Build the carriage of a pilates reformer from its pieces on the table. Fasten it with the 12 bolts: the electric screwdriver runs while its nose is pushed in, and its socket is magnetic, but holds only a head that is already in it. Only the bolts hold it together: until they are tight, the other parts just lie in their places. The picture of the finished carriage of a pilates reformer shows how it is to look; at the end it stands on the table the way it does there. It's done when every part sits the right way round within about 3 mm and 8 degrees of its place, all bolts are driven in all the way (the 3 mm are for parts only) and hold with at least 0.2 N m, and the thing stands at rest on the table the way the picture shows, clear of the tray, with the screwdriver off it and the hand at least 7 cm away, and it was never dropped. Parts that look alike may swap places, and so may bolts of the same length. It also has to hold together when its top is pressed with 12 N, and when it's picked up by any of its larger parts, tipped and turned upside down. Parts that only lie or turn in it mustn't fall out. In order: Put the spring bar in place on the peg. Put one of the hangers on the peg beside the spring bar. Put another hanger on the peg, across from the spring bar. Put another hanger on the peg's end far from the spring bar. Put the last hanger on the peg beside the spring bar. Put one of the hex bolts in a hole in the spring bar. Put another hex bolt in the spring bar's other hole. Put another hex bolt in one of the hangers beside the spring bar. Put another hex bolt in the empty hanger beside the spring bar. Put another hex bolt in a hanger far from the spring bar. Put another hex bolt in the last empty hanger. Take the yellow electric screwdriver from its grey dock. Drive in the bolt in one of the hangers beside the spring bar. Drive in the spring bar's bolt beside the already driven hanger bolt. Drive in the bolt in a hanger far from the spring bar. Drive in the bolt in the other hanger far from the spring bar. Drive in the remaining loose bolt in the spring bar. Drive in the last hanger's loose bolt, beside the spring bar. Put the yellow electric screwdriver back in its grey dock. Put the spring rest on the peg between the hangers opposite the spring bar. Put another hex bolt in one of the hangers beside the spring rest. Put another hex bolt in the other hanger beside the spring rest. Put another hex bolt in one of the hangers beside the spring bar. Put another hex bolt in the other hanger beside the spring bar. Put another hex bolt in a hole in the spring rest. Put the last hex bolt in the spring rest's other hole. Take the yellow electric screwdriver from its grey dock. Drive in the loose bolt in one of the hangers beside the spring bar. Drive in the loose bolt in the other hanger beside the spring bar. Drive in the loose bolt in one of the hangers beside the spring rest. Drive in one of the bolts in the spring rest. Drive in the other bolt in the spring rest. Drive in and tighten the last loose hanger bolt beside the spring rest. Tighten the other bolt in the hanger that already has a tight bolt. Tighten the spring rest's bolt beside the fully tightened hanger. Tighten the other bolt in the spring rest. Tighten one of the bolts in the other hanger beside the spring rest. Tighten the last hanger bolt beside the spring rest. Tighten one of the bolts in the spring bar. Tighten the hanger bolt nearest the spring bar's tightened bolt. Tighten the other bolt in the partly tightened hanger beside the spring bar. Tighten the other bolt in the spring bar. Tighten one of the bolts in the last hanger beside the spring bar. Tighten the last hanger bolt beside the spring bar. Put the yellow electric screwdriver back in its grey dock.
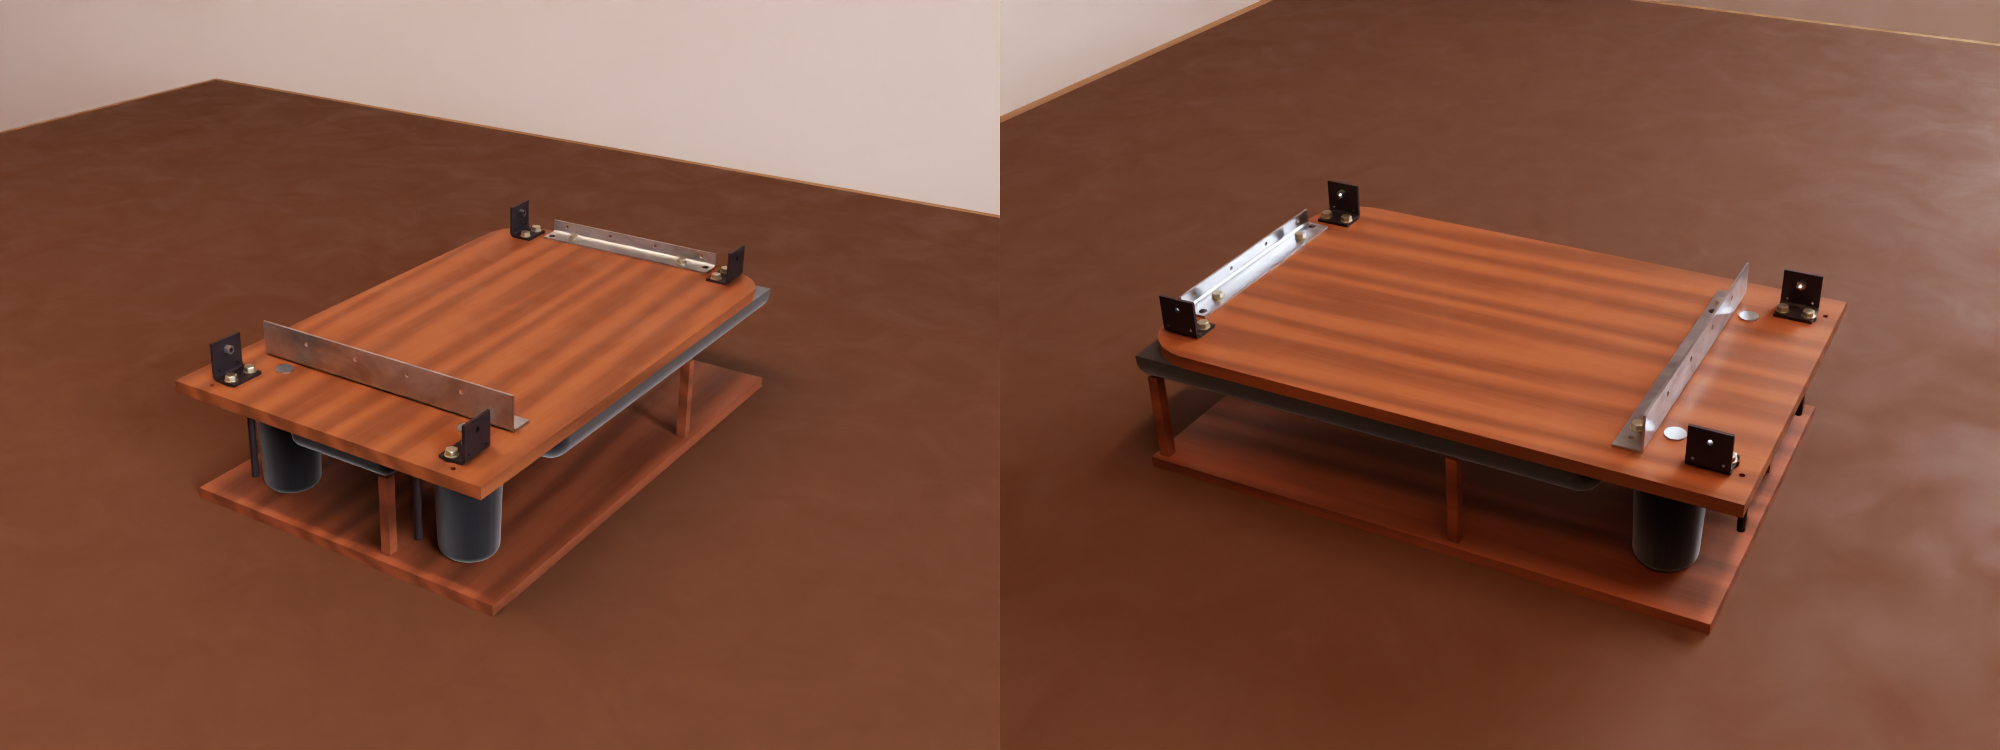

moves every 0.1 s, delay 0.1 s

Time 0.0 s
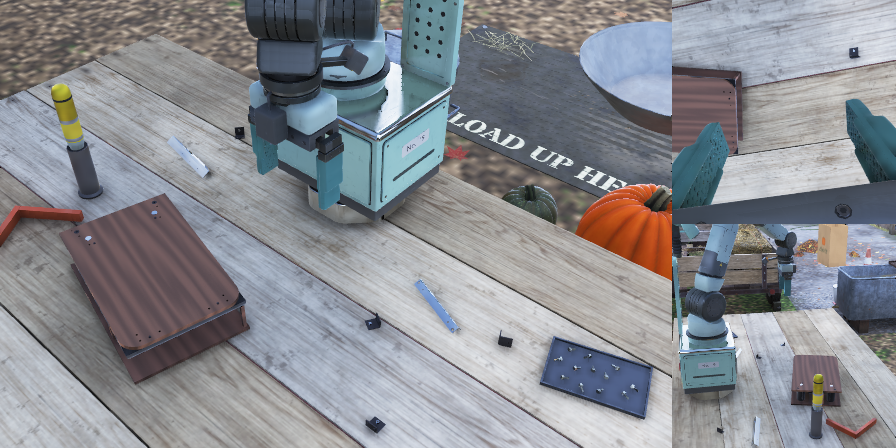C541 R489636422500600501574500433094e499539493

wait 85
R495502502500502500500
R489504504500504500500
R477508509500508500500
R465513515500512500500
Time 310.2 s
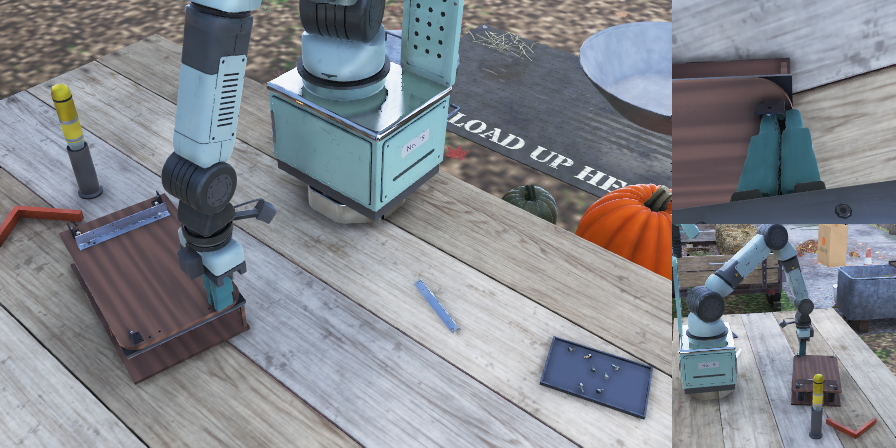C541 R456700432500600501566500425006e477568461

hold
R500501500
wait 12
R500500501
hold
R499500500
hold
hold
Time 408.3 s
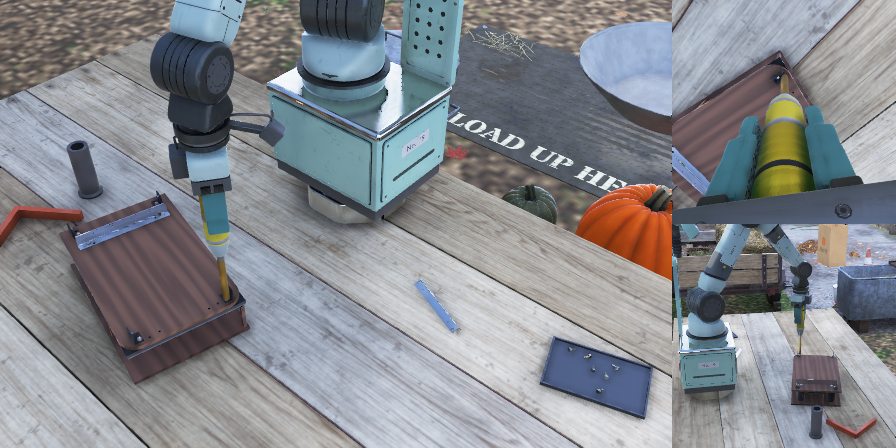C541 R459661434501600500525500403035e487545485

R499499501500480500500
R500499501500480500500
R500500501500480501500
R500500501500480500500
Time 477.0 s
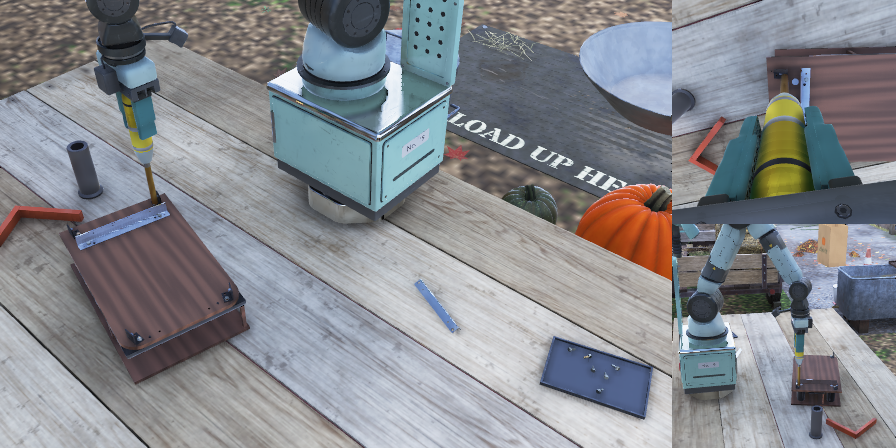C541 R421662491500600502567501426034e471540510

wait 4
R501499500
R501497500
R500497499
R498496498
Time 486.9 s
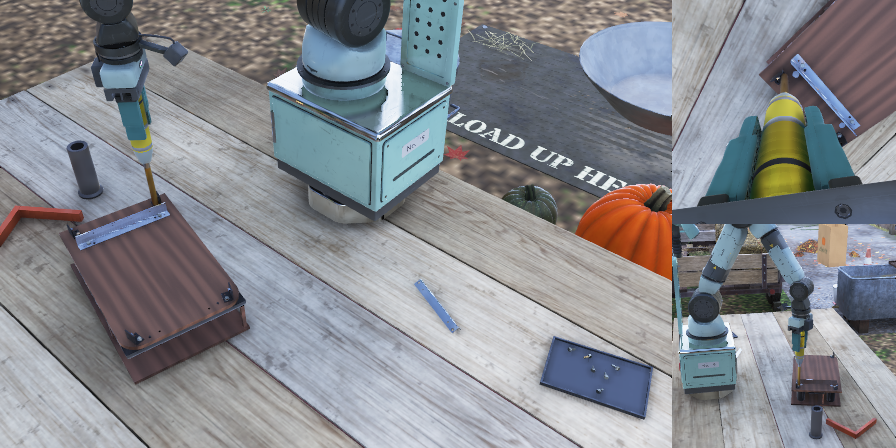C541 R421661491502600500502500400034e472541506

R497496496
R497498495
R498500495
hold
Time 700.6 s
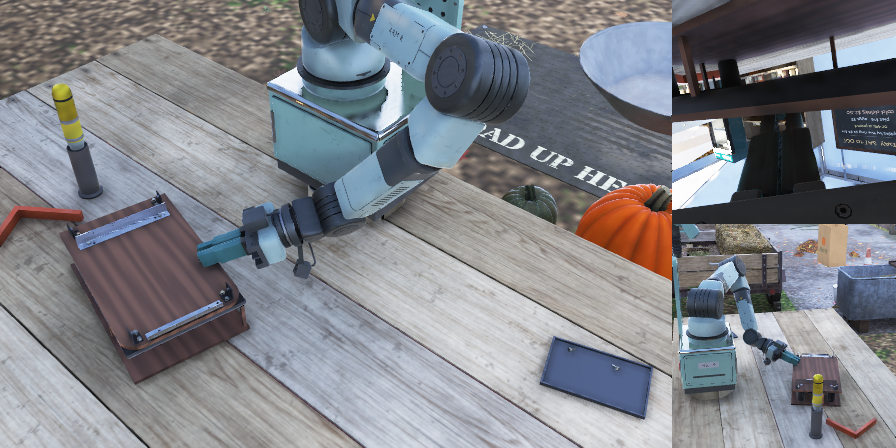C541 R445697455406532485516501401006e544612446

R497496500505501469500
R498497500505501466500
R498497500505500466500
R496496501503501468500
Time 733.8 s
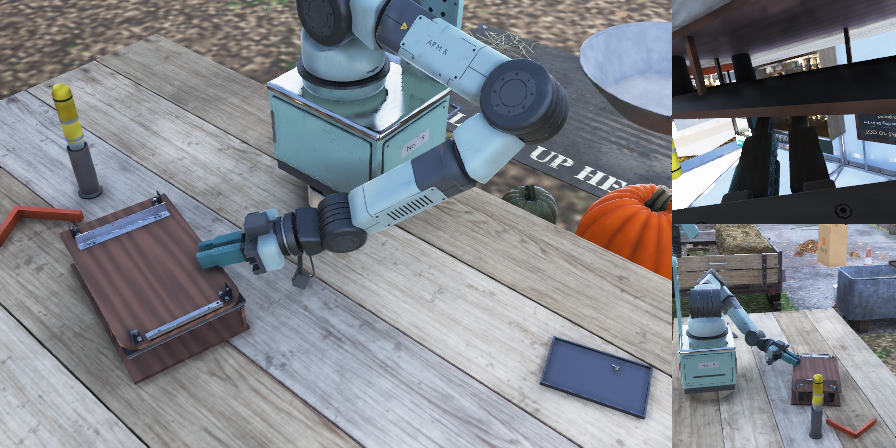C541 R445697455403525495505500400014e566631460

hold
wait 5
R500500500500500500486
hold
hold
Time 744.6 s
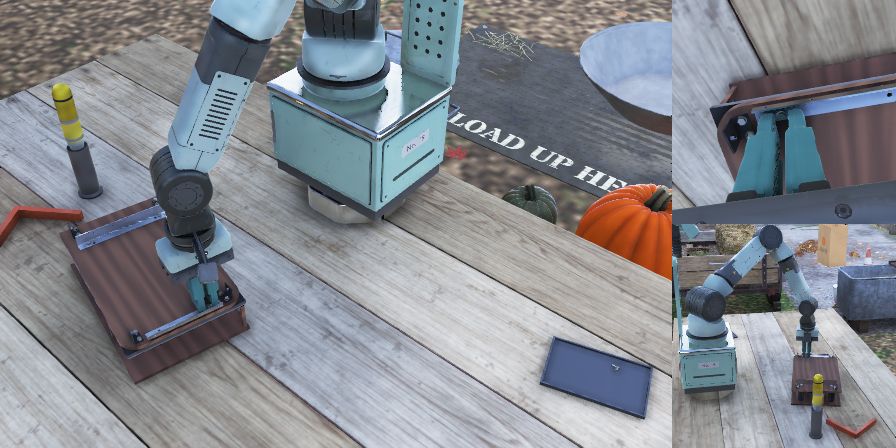C541 R450701433501600500416501445017e489573453

hold
hold
R499498501
R499496502
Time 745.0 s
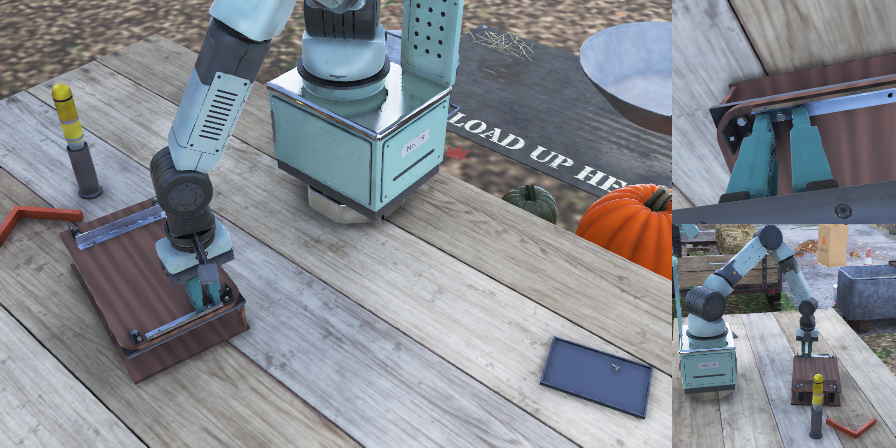C541 R450701433501600500416501445016e489573453

R497492504
R496489506
R496489506
R497492505
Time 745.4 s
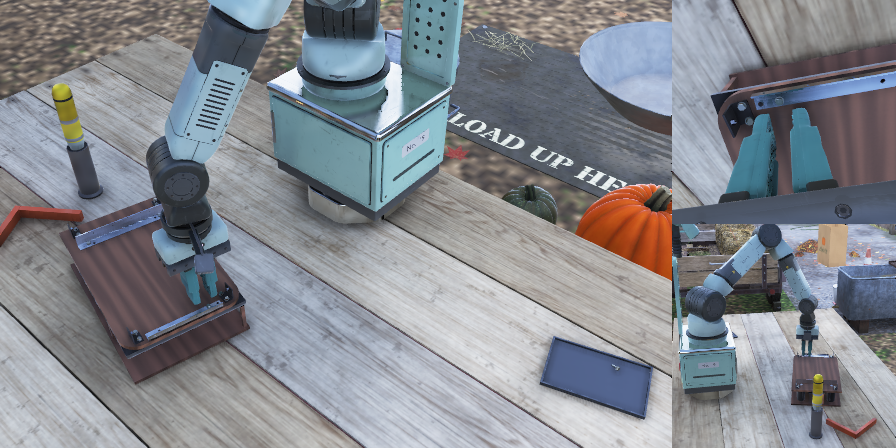C541 R449697435501600500416501445016e489570455

hold
hold
R500500500
hold
Re496498502
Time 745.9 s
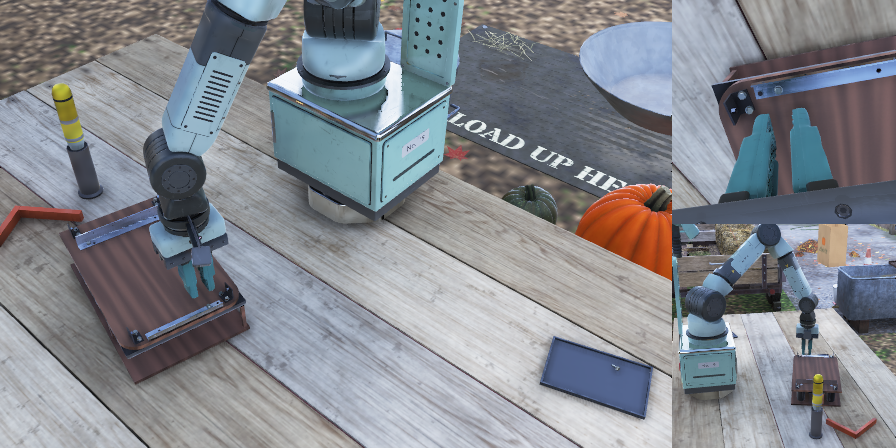C541 R448696435501600500416501445016e489569456

hold
hold
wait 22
R501499500500499500500
R502493500500494500500
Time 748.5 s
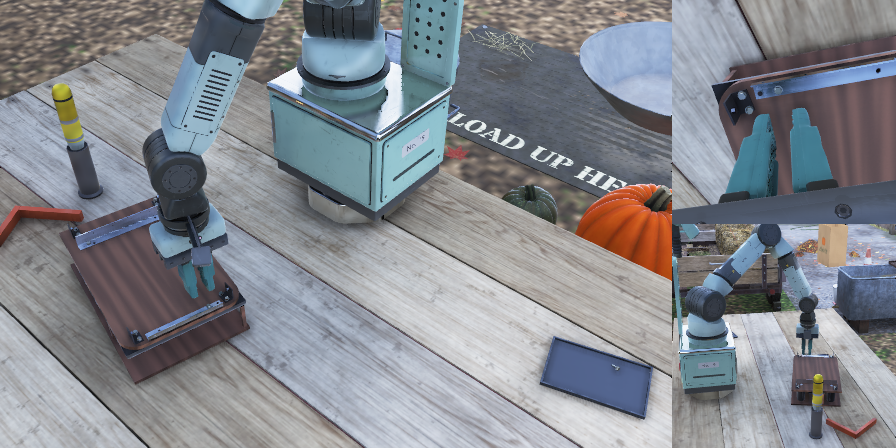C541 R448696435501600500416501445016e488568457

R505485499500488500500
R508471499500477500500
R510460499500468500500
R512453499500463500500
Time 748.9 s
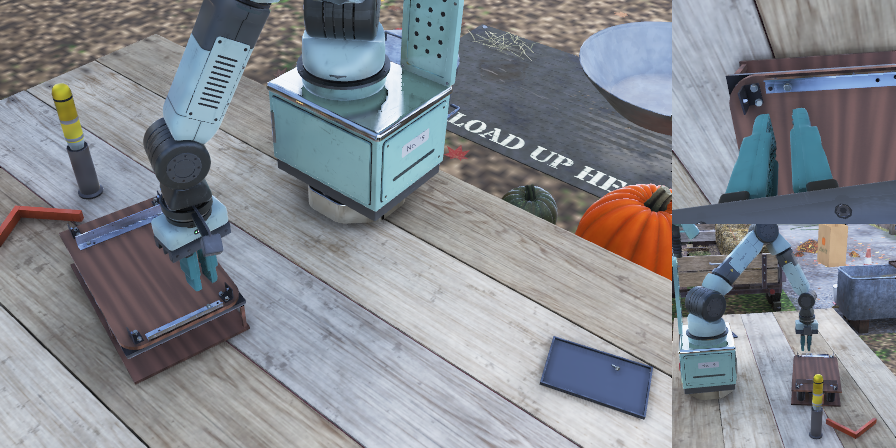C541 R451689435501600500427501431016e490564460

R514451498500460500497
R514449498500459500507
R515452497501459500514
R521458496501459500500
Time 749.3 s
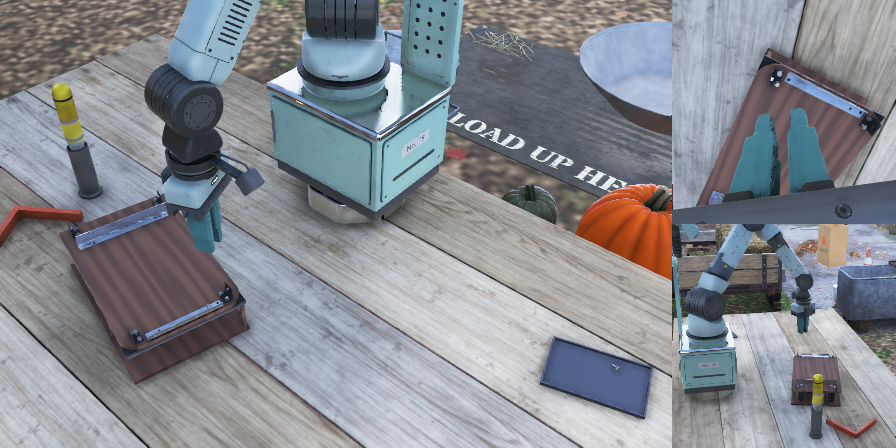C541 R456670434500600500474500403013e495550474

R529467496501459500500
R539477496500459500487
R546487495500460499500
R551493494501460499500
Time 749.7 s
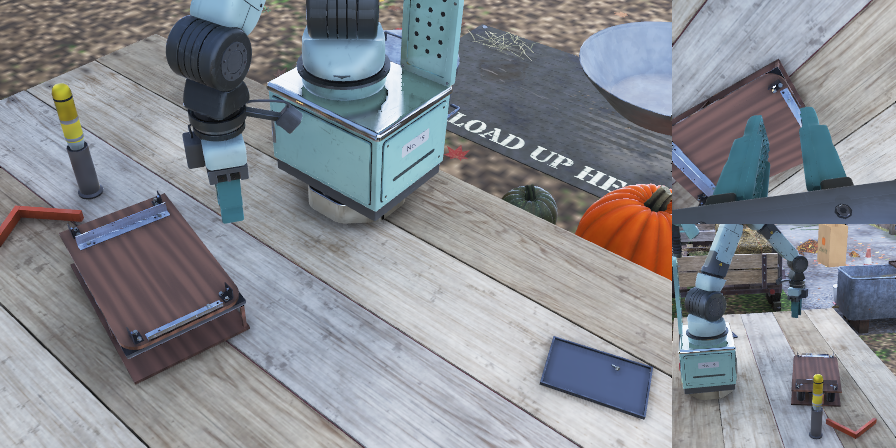C541 R467655433500600500532500405028e499543486

R553494494501459500500
R554495495500459500500
R553497495500459500500
R554498494500459499500
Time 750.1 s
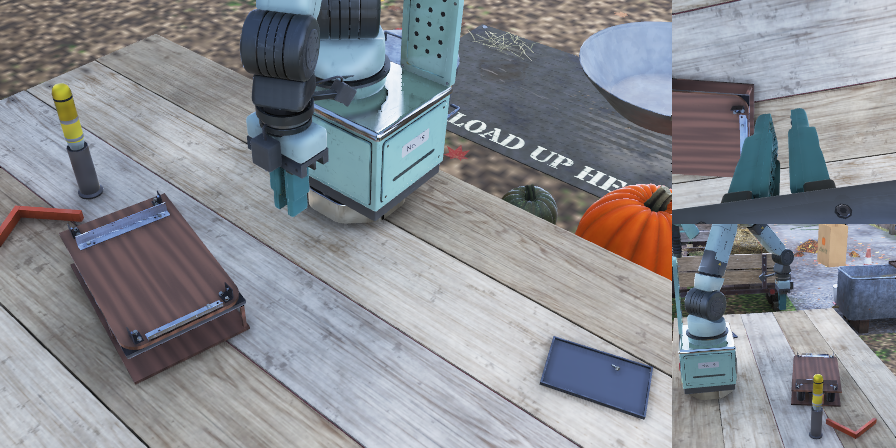C541 R488652431500600501579501439014e503540491

R553499492500460499500
R554500492500459500500
R553501493500459500500
R553501493500459500500
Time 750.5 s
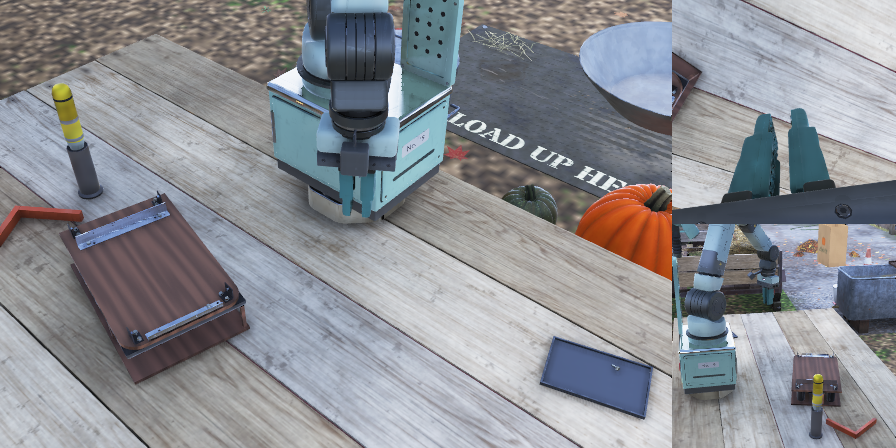C541 R510652428499600501600501493014e508541490

R551501494500460499500e515505491
R552500494500460499500
R554499494500458500500
R552500494500459500500
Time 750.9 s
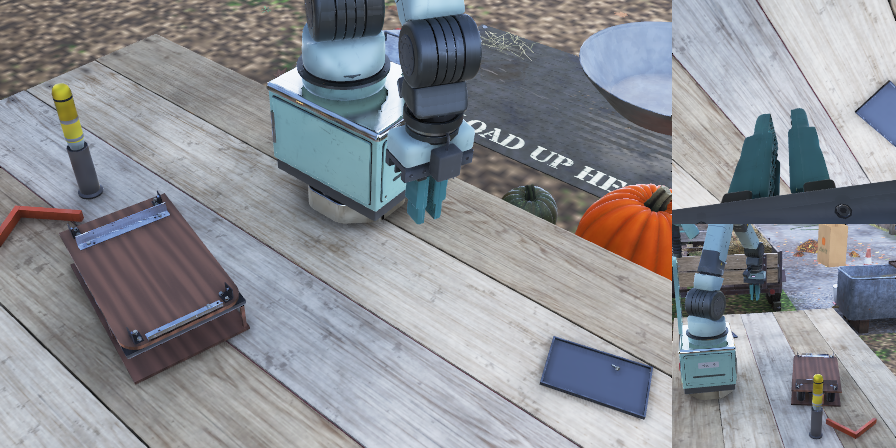C541 R532652425500600501587500549014e514543487

R553501494500459500500
R554502494500459499500
R553503493500460499500
R555503493500459500500
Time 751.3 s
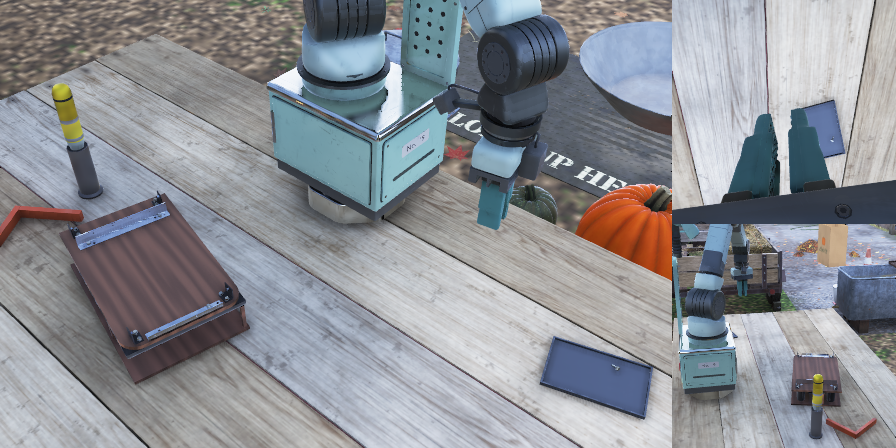C541 R554652423499600501545500589014e519547481

R555503493500459500500
R556504493500459500500
R553506493500459499500
R546511495500460499500
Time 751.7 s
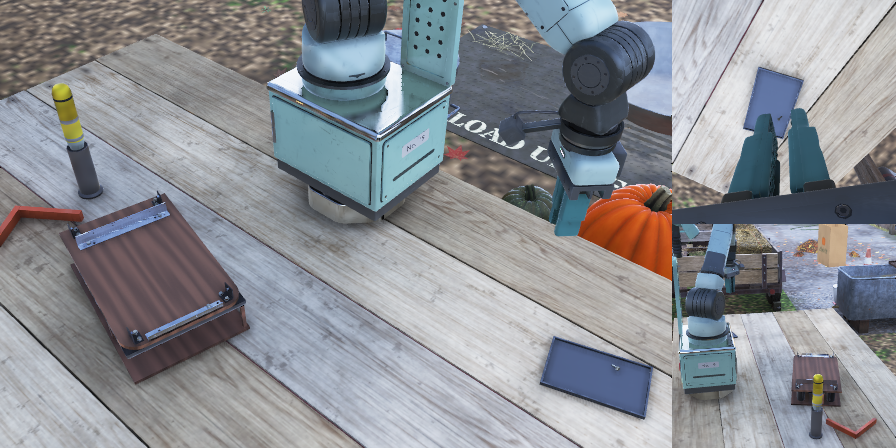C541 R576654420499600501488499599014e527555472

R537519495499460499500
R527533497499459500500
R518545498500458500500
R511552499500459500500
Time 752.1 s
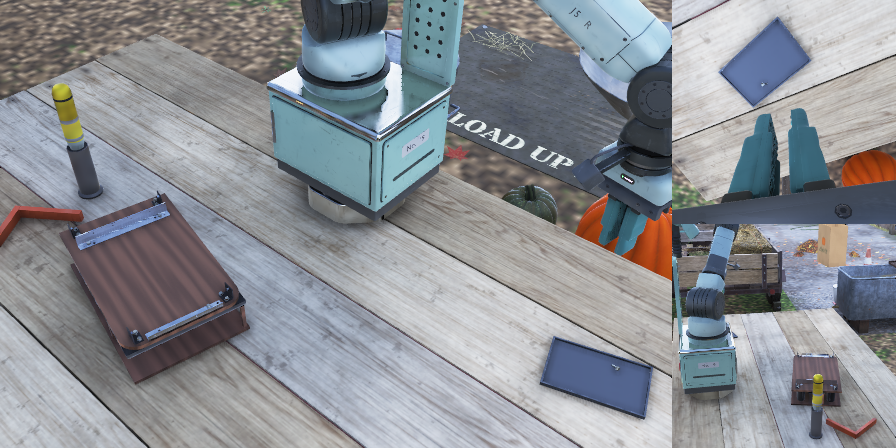C541 R592661419499600500435499576014e535567463

R508553500500460499500
R510555500500459499500
R511553498500459499500
R511552498499459500500
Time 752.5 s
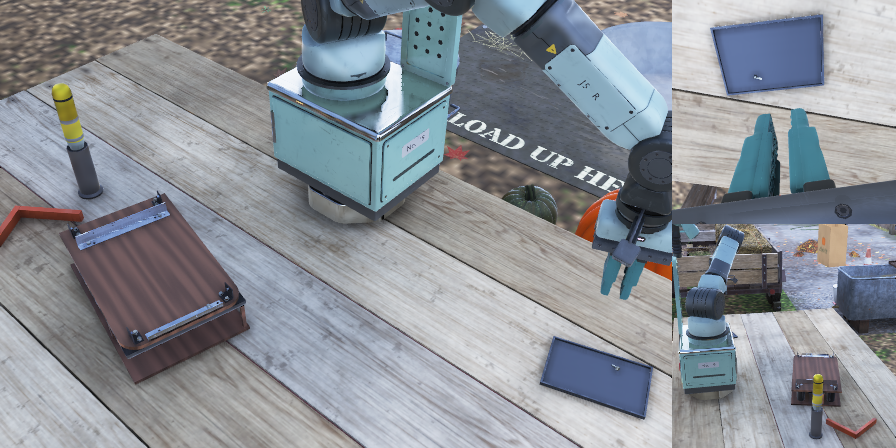C541 R596683418499600501404499528014e538581454

R510552498499459500500
R510549499500463499500
R509546499500466499500
R506532499499477500500
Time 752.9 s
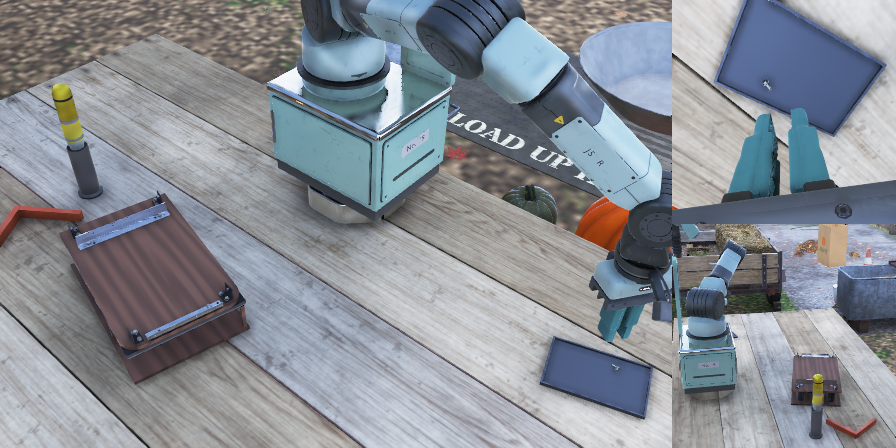C541 R600705418500600500404500472014e542599448

R504520500499486500500
R502508499
R501503500500498500500
hold
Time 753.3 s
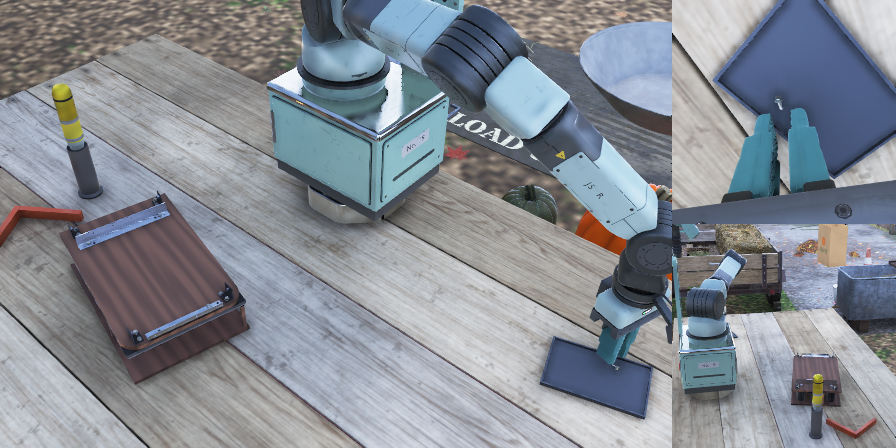C541 R602714417500600500413500450014e544607447

hold
hold
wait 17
R501501498
R503502495500499500500
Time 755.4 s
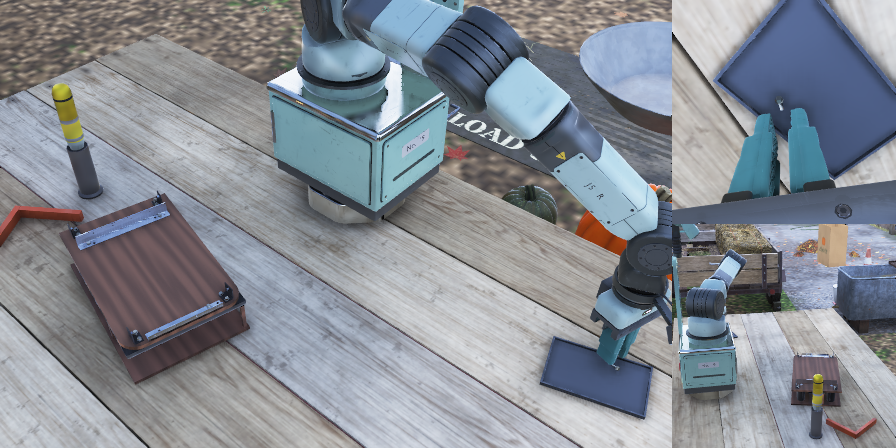C541 R602714417500600500414500450014e544608447

R505504492500497500500
R507505489500496499500
R507506489500497499500
R506507491500498500500
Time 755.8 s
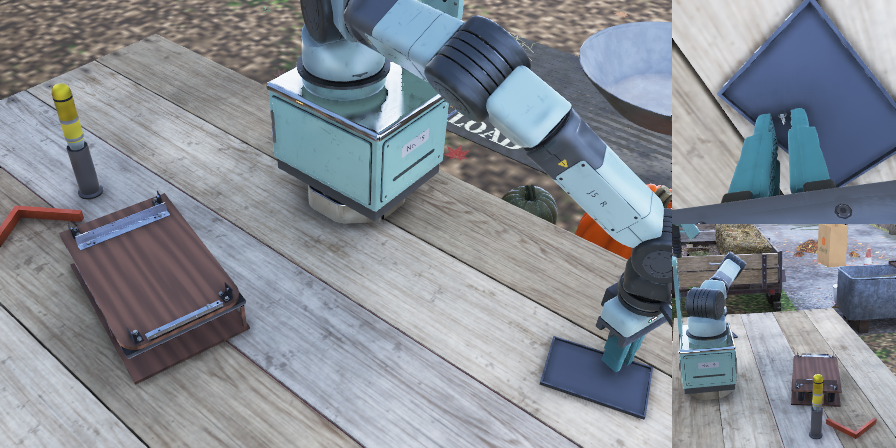C541 R604716414500600500415500447014e545612447

R504508495
R501507497500499500500
R500504499500500500486
hold
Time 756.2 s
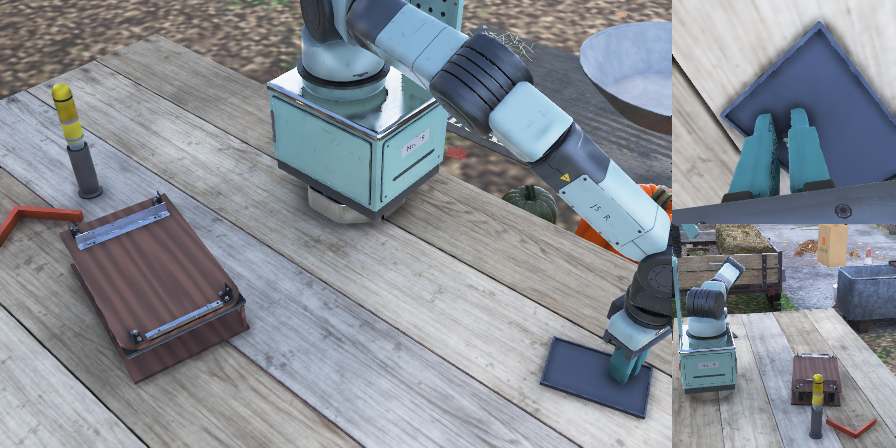C541 R606718412500600500416500445014e547617447

hold
hold
hold
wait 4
Re503497502
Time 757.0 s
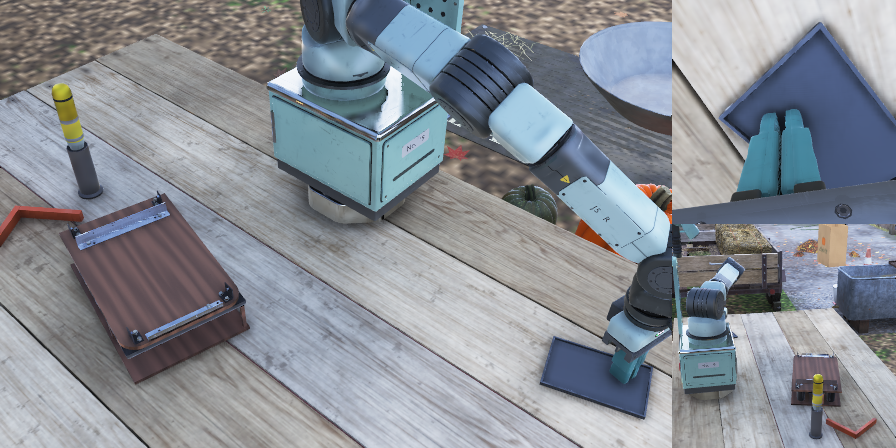C541 R606719412500600500416500445006e547617447

hold
hold
hold
R499497500
R498493499500501500500
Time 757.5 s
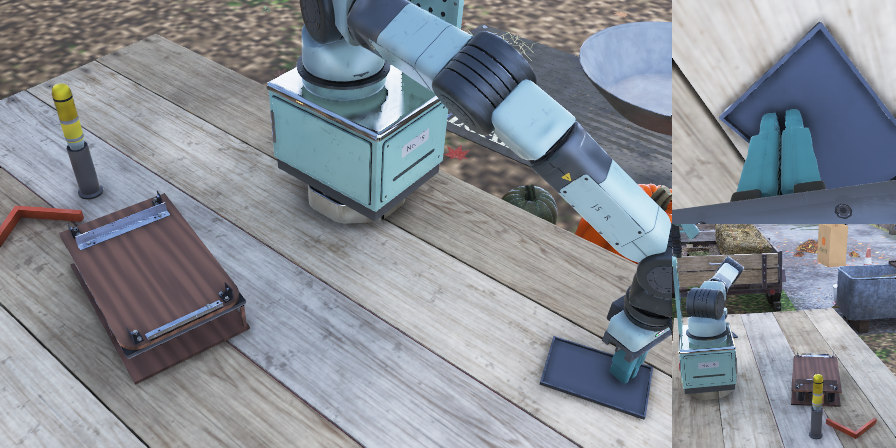C541 R606719412500600500416500445006e548616447

R492487496500507500500
R484484494500515500500
R471484490500526500500
R461487489500534500500
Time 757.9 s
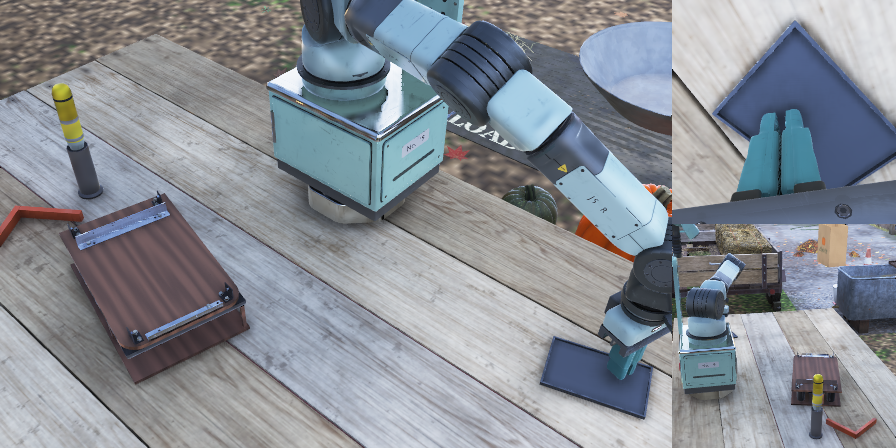C541 R603714411500600500411500454006e545611447

R454489488500539500500
R451489488501541500500
R449489488501542500500
R451489490500542501500
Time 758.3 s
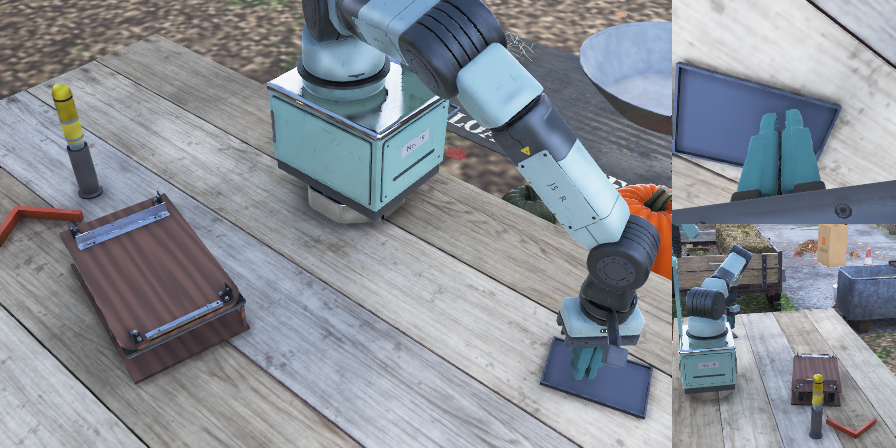C541 R585709406500600500400500505006e534600445

R451490492500542501500
R451490494500542500500
R452490496500541500500
R450490499500541500500
